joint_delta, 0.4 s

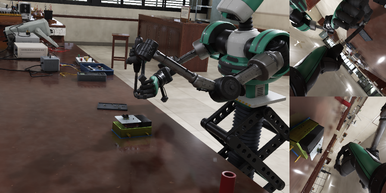R joints 57 32 -68 107 -3 -32 -22, 597 47 152, 97 2 -24, -2 100 2, 0, tips 18 41 106, 19 53 108, 7 45 64, -10 42 57, -22 41 52. L joints 68 11 -20 65 100 -90 -158, 624 -7 302, 50 -86 -12, 85 46 24, 0, tips 35 -62 103, 20 -36 70, 6 -34 71, -9 -30 68, -21 -28 66. Torso joints 207. Base. Camera 1105 1400 540, -37 -89 -26, -93 36 8

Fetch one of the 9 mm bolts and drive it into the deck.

R509498499501509495497500t501504498i500497499m500500500r500500500l500500500 L502500498501499499504500t499498499i501491487m500490485r499490482l498488479
